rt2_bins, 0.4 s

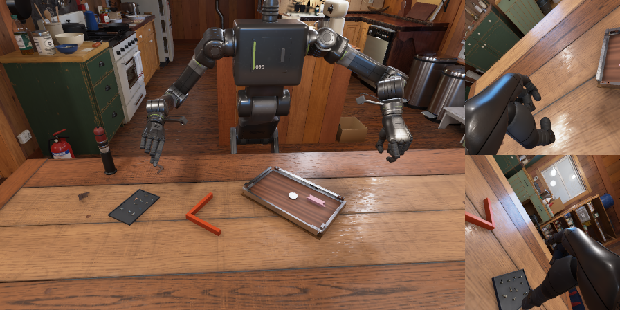R 415 -443 135, 54 -23 -81, 83 31 46, 72, tips 15 -12 123, 15 105 124, 6 44 74, -10 40 66, -21 39 60. L 474 328 163, 0 0 -100, -100 1 0, 19, tips 17 -23 106, 17 -71 107, 6 -44 74, -10 -40 66, -21 -39 59. Base. Camera 1195 -221 658, -84 5 -54, 6 100 0

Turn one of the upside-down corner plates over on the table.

0 62 98 99 161 191 105 65 128 128 128 128 128 128 128 128 128 128 128 128 128 128 128 128 128 128 128 128 128 205 128 128 128 128 128 128 128 128 128 128 128 128 128 128 128 128 128 128
